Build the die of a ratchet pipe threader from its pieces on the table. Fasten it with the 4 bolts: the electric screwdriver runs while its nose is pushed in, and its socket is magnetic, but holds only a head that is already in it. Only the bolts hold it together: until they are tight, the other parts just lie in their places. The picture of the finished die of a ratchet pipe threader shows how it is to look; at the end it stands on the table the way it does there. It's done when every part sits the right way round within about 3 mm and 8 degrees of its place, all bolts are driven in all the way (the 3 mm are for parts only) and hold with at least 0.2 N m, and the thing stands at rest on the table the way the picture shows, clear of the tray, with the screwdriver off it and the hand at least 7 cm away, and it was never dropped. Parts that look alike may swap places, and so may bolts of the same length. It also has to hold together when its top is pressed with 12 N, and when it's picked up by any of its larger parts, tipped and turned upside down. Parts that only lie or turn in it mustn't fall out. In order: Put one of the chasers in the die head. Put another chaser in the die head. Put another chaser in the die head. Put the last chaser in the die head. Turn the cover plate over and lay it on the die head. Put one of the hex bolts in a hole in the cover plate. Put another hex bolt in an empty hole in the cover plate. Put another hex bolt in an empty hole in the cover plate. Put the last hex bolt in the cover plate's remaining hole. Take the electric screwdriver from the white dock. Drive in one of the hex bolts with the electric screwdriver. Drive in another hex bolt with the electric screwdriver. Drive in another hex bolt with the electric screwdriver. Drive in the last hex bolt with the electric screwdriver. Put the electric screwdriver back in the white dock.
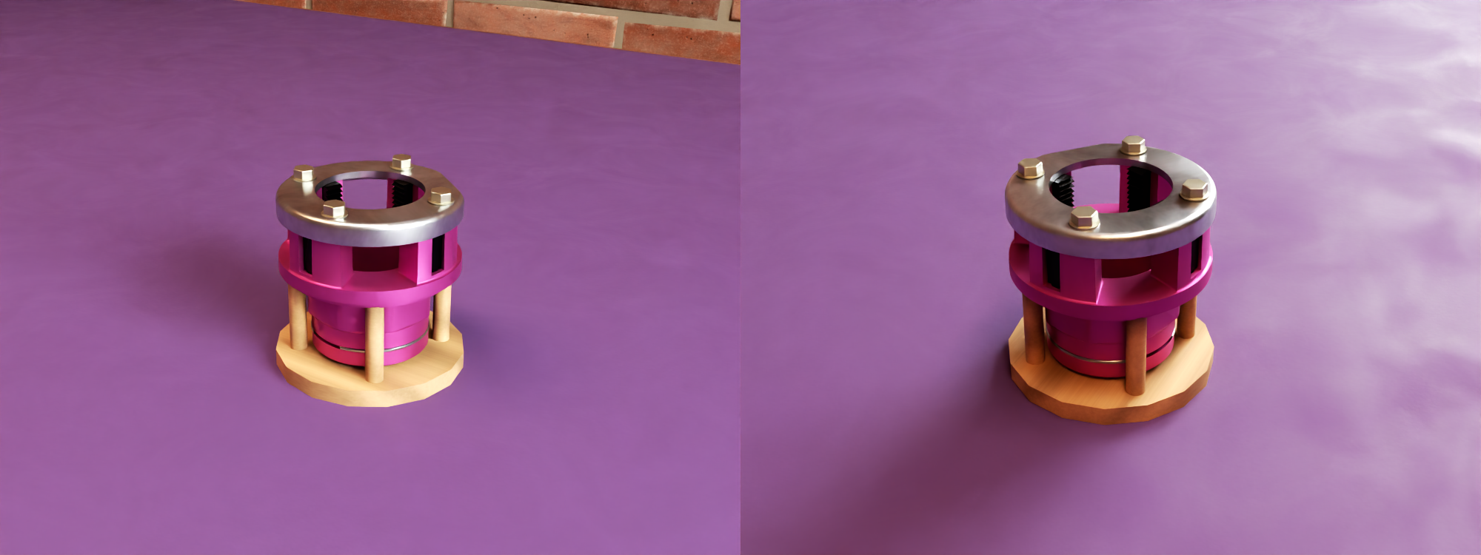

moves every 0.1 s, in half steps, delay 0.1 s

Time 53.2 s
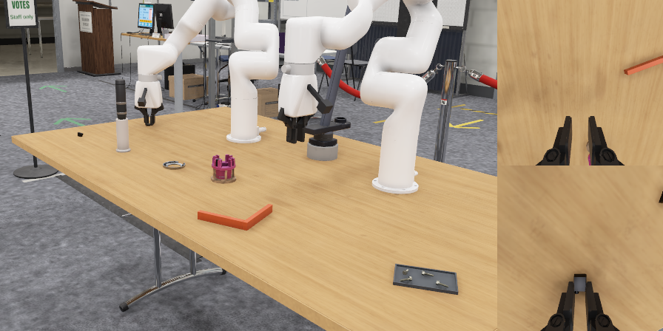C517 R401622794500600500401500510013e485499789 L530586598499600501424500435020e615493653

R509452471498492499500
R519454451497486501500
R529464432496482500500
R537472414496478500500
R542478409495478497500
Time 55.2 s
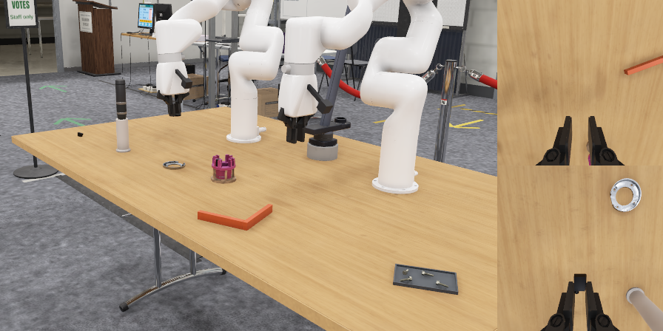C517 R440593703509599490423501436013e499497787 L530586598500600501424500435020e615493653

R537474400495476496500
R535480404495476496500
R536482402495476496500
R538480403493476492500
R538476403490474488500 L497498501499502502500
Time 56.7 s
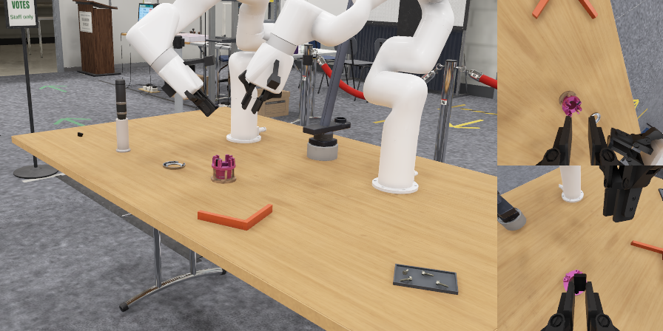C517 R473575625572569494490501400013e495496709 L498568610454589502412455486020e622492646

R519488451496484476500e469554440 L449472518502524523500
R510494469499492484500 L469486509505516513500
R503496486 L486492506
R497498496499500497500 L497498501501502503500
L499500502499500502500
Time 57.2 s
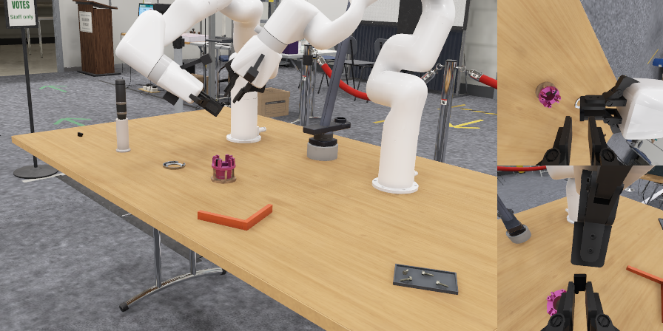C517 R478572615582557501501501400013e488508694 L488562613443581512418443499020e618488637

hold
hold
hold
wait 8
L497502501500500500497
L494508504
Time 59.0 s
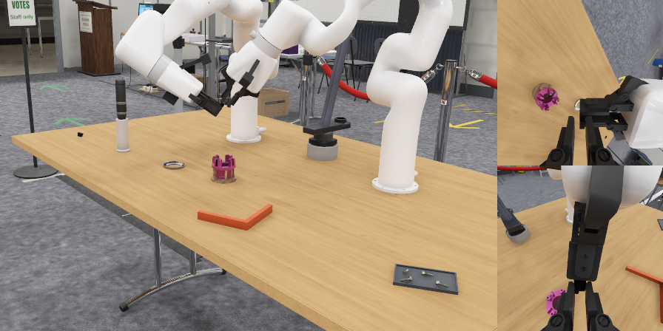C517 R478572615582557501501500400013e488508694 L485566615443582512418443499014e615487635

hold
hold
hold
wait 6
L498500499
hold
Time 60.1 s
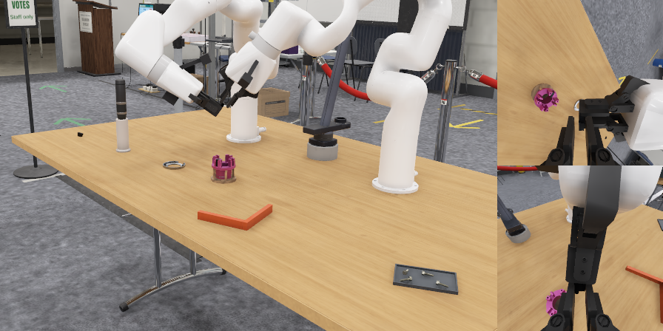C517 R477572615582557500501500400013e488508694 L485566615443582511418443499014e614487635

L497500501
hold
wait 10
L500498500
hold
hold
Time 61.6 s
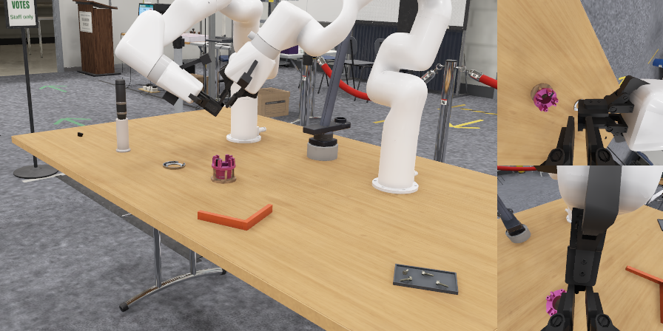C517 R478572615582557501501500400013e488508694 L485566615443582511418443499014e613487635

hold
hold
hold
hold
L500500500500500500486
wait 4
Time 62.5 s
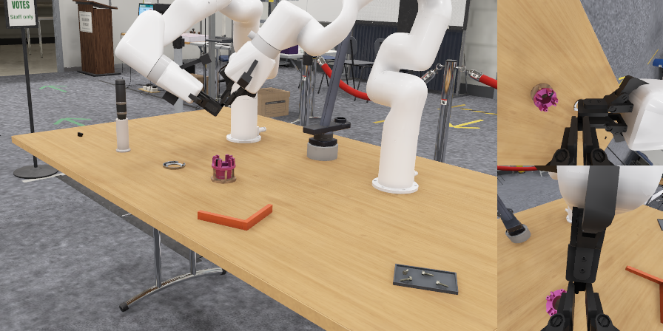C517 R477572615582557500501500400013e488508694 L485566615443582511418443499006e614487635

hold
hold
hold
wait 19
R500500500500500500515
R500500500500500500511
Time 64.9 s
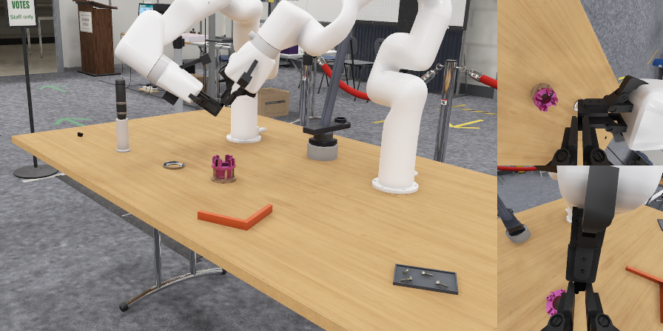C517 R477572615582557501501500400014e488508694 L485566615443582511418443499005e614487635

hold
hold
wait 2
R498498499
R487494498
R474488499
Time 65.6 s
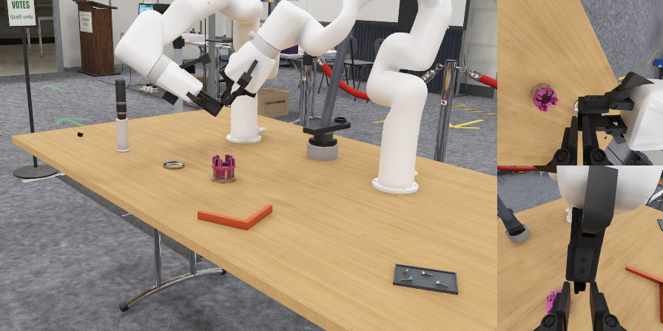C517 R477572615582557501501500400025e488508694 L484566615443582511418443499005e614487635

R455478505502502501500
R442470514501506503506 L502502501500502500500
R432472529500516504500 L501510507498508495500
R429476546500524504500e500468533 L499524515497516488500
R430480562501530507500 L499540526493526479500
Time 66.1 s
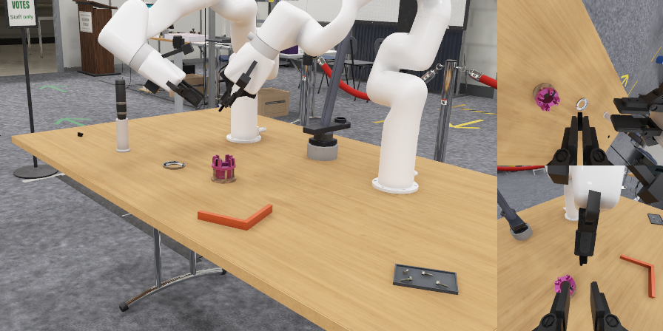C517 R463565619581559494492500400030e483508695 L485568616446583513416445503005e613487634

R434484572501532507500 L501556534490534471500
R429484579502534510500 L501568545484544464500
R430484580504536511500e512456568 L501580547479548461500
R432482576504538511500 L501582547474548461500
R428482576506544512500 L500574542474544467500
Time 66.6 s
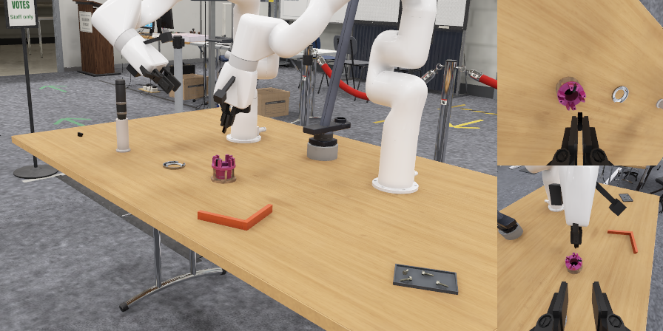C517 R442561641568566468458500409031e486493716 L485588628484598512414480546005e591486623

R426480580509554513500 L500562533478536476500
R428486581515566514500 L499552524484526483500
R425494577521578517500e473494731 L499534511489514490500
R426490571523586518500 L500520504495508496500
R428478572524590518500
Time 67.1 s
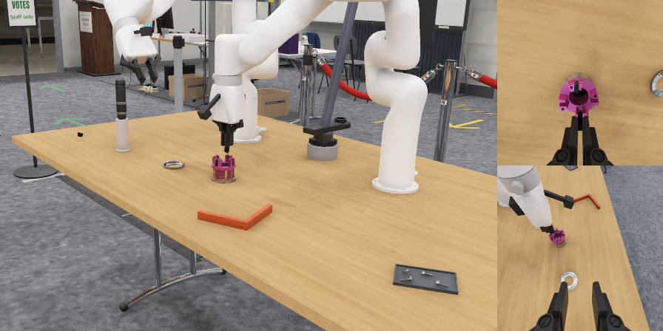C517 R424559660537577448416504446031e482486754 L485599633500600501424499565005e578489617

R423484581527592513500
R429488579528592507500
R430488580530592501500 L501500498
R429490581529592494500
R426488584528592489500
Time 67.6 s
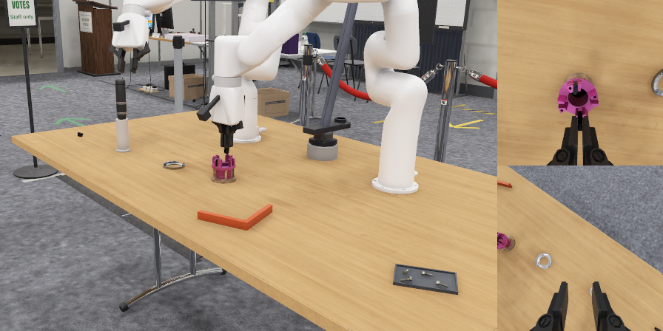C517 R404555682490591460404502529031e496488770 L485600633500600501424499565005e577490617

R429488583526592484500
R433492579524590483500
R435504575518584482500
R437522571513574482500
R444544566510560485500
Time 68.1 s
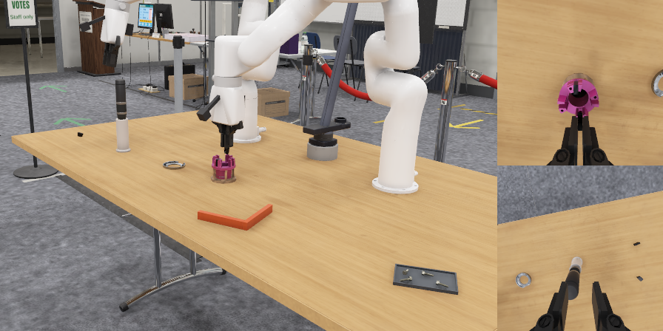C517 R386554704484598490457502590031e494485755 L485600633500600501424499565005e577490617

R451564561505550489500
R452578559503546493500
R455584556503542495500
R457586552500540496500
R456584554500540496500
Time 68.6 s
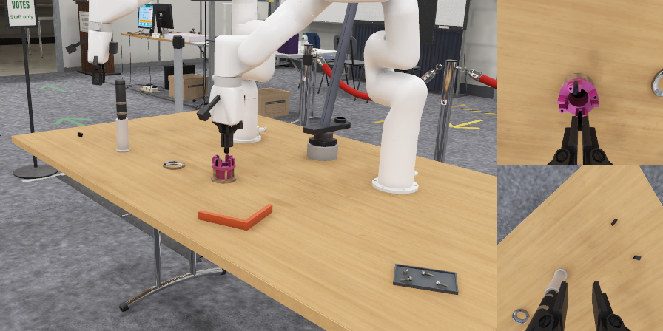C517 R373573719492600499500501600031e481487743 L485600633500600501424499565005e577490617

R459584553500540496500
R460582550497538496500
R458580551497538496500
R456582550497540496500
R459582544497538496500e431548469
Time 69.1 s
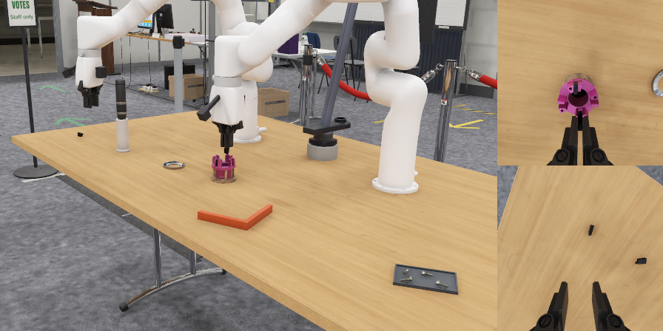C517 R361596734497600500538501593031e464494732 L485600633499600501424499565005e577490617

R464576543497532496500
R473570529498522499500
R481558520500516500500
R492542507
R496524503499502502500
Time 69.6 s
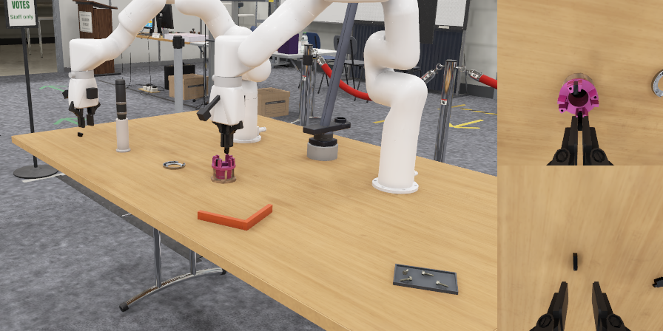C517 R354614742501600500559500581031e448505727 L485600633500600501424499565005e577490617

hold
hold
R500498500
hold
R500500500
hold
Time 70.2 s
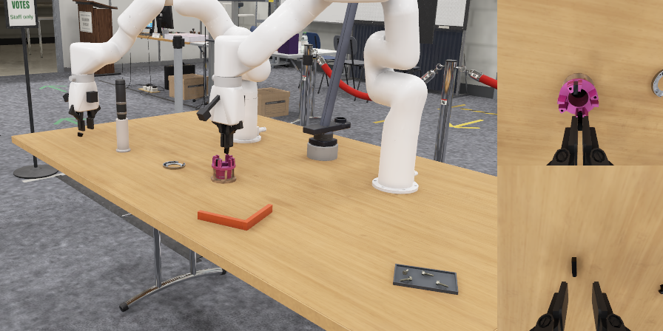C517 R353616743500600499559501581031e447507727 L485600633500600501424499565005e577490617

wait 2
L500502500
L498504499498498499500
L498506499
L498504499
L500504500
L502504501
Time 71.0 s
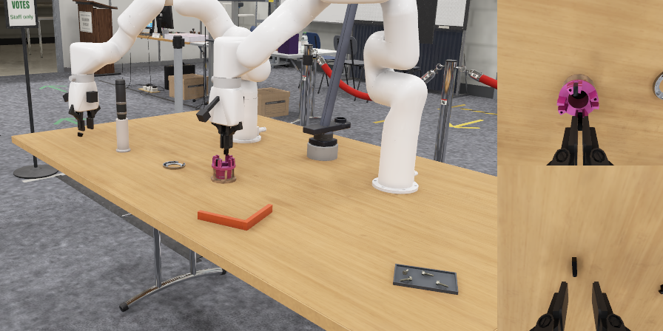C517 R353616743500600499559501581031e447507727 L484601633500600500424500565005e576490617

hold
L503500504
L503500504
L505500504
L503500504
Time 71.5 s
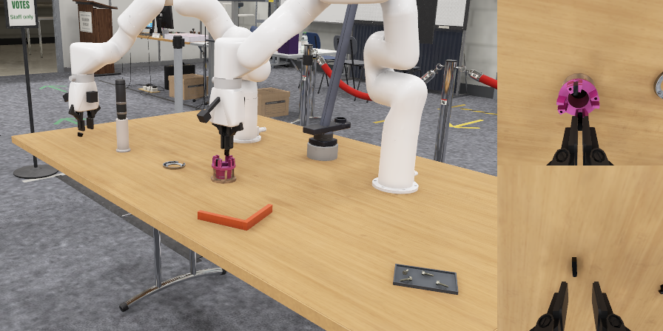C517 R353616743500600499559501581031e447507727 L485601634500600500424500565005e577490617

L503500504
L503502504
L501504503
L500506504
L503506504
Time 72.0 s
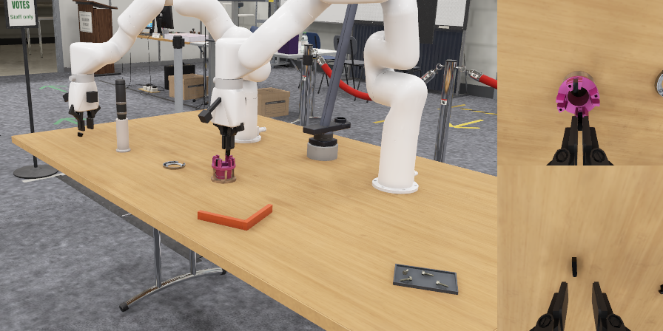C517 R353616743500600499559501581031e447507727 L485602635500600500424500565005e577490617

L502506501
L502508501
L500510500
L500510500
L501508498
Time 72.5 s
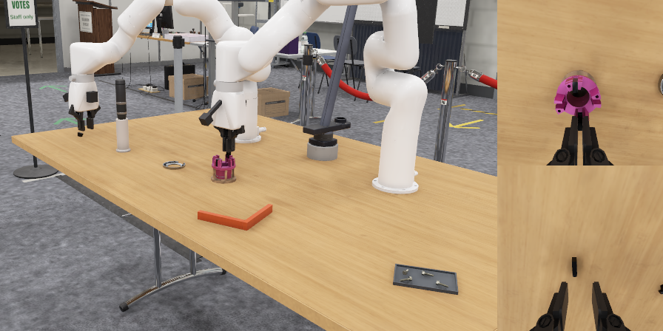C517 R353616743500600499559501581031e447507727 L486604635500600500424500565005e575490616

L500506500
L500504500
L500504500
hold
hold
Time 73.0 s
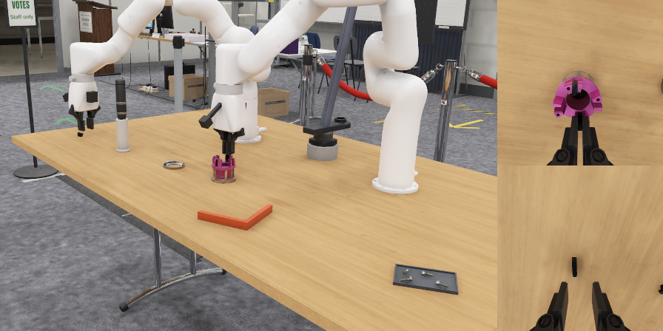C517 R353616743500600499559501581031e447507727 L486605635500600500424500565005e575491616

L500502500
hold
L501502503
L499502502
L500502500
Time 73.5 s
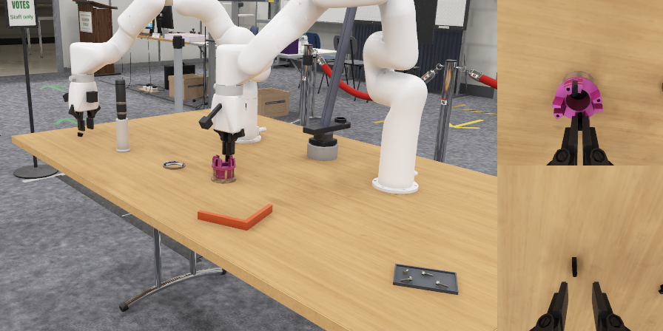C517 R353616743500600499559501581031e447507727 L486606635500600500424500565005e575491616

L500504500
hold
L500506500
L500500500
hold
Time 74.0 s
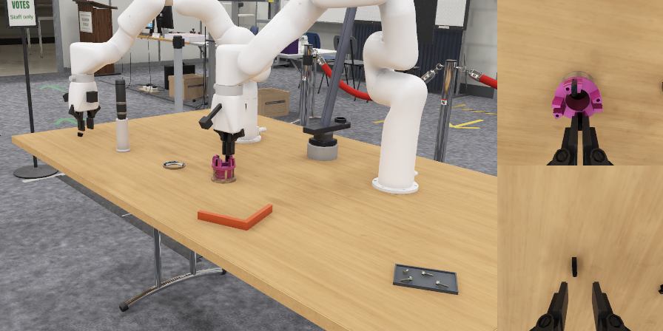C517 R353616743500600499559501581031e447507727 L486606635500600500424500565005e574491616

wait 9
L502502501
L504502502
hold
L503502504
hold
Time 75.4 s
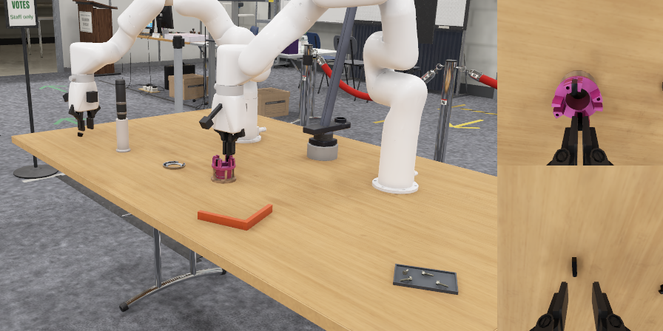C517 R353616743500600499559501581031e447507727 L486606635500600500424500565005e575491616

L503502504
hold
L501504503
L502504501
hold
hold
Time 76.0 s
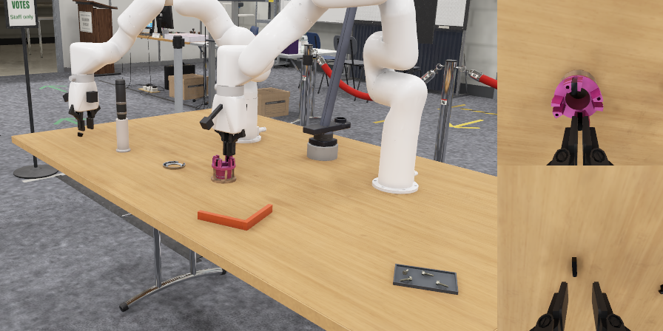C517 R353616743500600499559501581031e447507727 L486607636500600500424500565005e575491616

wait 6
L500502500504500495500
L497502496512500490500
L496502494512500488500
hold
hold
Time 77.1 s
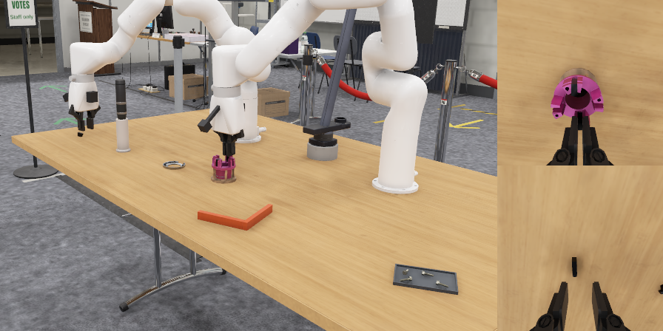C517 R353616743500600499559501581031e447507727 L486606635506600507424500565005e572492614

L499504497500500500500
hold
hold
L499504497500500500514
L499504497500500500510
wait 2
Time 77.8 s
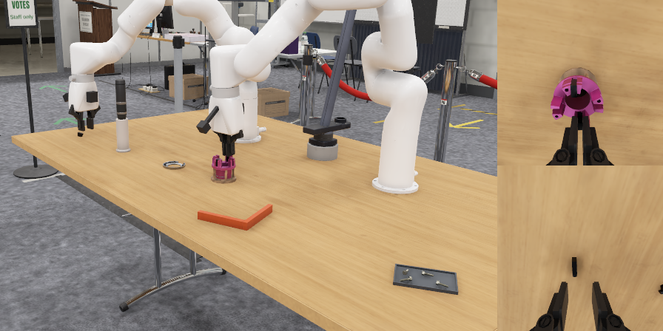C517 R353616743500600499559501581031e447507727 L486606635506600507424500565008e572492614

L501504498
hold
hold
hold
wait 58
R497502501500500500491 L500500500500498500504
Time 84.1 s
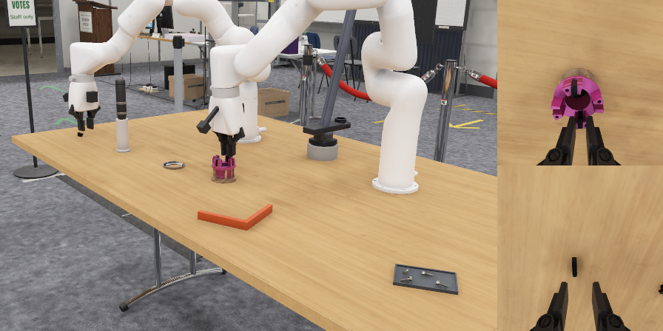C517 R353616743500600499559501581031e447507727 L486607635506600507424500565015e572492614

R491508500 L500494500
R487514500 L501482498
R487520500 L501468498
R488522501 L498462499
R495520497 L497462501
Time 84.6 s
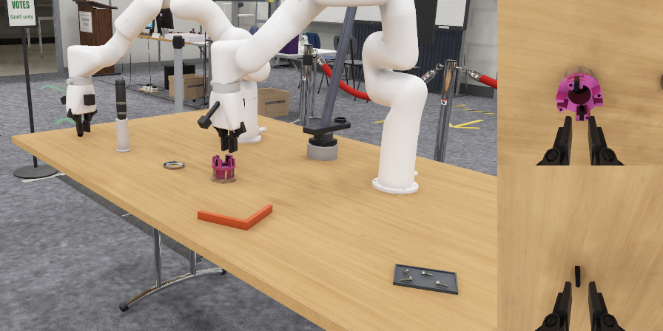C517 R351619743500600499559501581022e444509727 L486602635505600507424500565020e574491615

R498516499 L498466499
R499510502500500500500 L500474500
R499508502 L502488501
R499506497
hold
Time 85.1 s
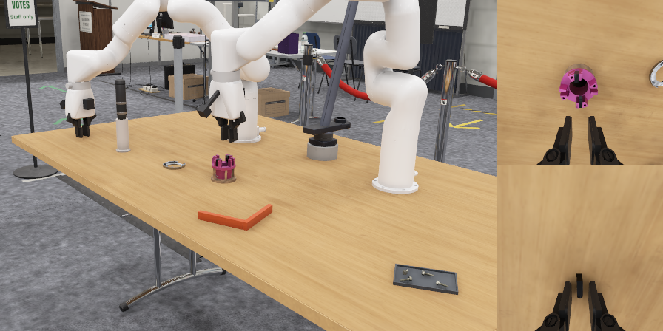C517 R350623743500600499559501581022e442512727 L486595635505600507424500565020e578489617

R500502500
R502504501500500500479
hold
hold
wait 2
R499502497
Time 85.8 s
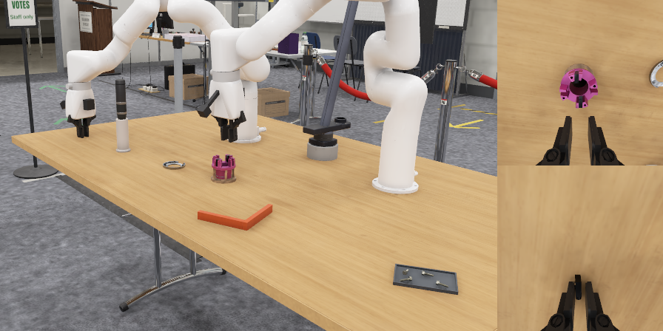C517 R350623743500600499559500581008e442512727 L486596635506600507424500565020e578489617

hold
hold
hold
hold
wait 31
R501492498
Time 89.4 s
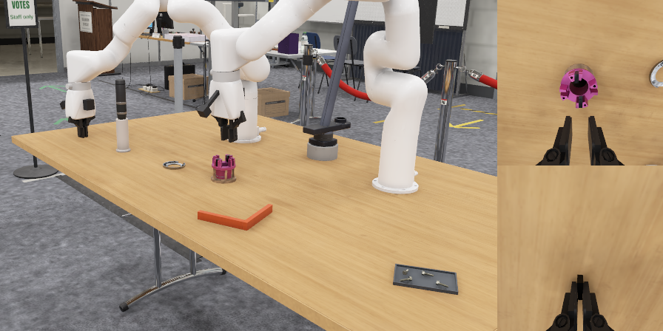C517 R350623743500600499559500581006e442512727 L486596635506600507424500565020e578489617

R501480498
R502458496501500503500
R510440494503504504500
R520426485507508508500
R533420478512510512500
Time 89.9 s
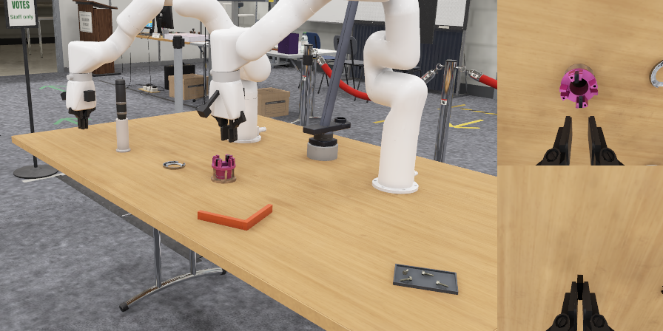C517 R352613741497600501560501580006e447507727 L486596635506600507424500565020e578489617

R543416470515512516500
R548412465516516517500
R551414463517518515500
R549416464519516516500
R548418465519516516500
